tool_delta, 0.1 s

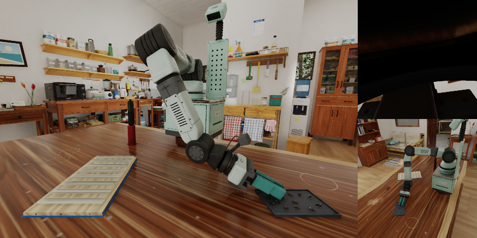R 256 245 378, 85 38 -35, 38 0 92, 11. Camera 270, 0 16 99, 100 -1 0

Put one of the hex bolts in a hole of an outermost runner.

R502500501500500500499
